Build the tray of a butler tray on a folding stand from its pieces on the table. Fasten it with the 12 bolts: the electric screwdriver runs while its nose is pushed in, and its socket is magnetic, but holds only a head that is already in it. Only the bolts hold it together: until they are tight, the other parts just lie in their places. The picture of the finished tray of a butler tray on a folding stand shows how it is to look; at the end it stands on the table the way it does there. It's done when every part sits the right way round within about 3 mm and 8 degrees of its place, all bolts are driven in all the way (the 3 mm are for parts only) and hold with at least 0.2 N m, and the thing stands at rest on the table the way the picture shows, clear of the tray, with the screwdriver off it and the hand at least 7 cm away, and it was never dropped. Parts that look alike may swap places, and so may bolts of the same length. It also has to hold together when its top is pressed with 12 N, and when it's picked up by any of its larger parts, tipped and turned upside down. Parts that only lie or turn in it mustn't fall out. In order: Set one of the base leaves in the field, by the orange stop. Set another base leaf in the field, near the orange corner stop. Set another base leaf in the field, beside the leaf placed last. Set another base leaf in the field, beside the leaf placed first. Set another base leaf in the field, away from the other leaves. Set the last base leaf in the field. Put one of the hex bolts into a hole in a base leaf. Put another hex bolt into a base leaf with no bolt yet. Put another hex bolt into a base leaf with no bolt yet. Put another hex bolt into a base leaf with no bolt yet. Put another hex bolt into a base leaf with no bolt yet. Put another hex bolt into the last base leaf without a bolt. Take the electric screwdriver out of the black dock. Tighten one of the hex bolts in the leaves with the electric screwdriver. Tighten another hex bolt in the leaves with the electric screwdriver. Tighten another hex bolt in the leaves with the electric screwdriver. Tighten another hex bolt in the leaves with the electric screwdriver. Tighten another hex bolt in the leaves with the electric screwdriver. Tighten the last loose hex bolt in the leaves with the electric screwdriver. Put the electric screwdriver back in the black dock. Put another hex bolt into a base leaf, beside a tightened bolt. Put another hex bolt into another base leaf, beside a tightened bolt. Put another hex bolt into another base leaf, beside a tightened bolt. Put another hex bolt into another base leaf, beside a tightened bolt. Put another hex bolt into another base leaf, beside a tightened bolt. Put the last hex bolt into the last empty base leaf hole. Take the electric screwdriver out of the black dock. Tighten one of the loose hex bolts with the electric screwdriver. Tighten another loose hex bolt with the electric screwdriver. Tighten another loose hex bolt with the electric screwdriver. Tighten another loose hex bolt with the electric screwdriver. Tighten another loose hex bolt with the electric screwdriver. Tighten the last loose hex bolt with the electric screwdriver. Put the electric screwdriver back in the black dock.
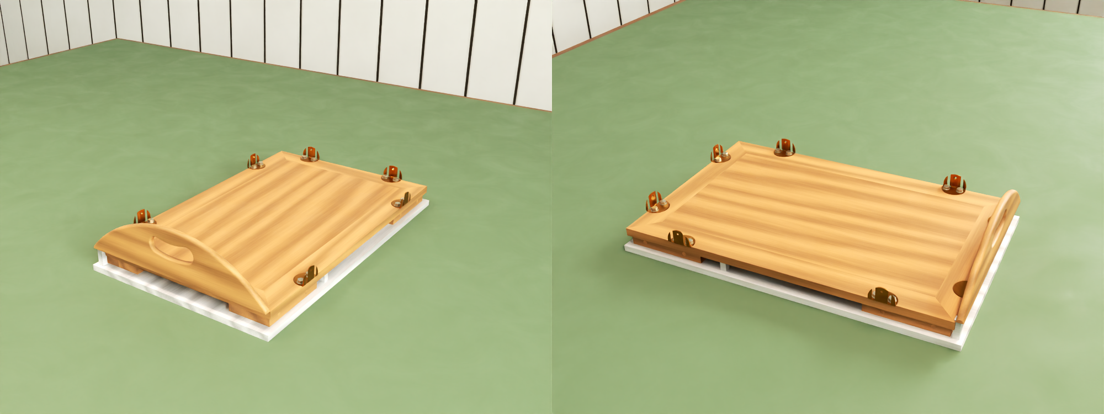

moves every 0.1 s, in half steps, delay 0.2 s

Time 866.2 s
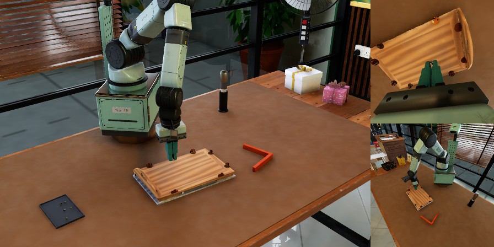C527 R487698569500600500406500467006e492567605

R520544527500498497500e495520472
R512534518
R504524508
R500518503
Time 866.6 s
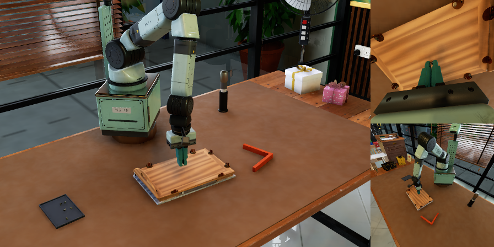C527 R494709576500600500406500465006e495573602

R501512498
R503510500
R500508500
R500506500
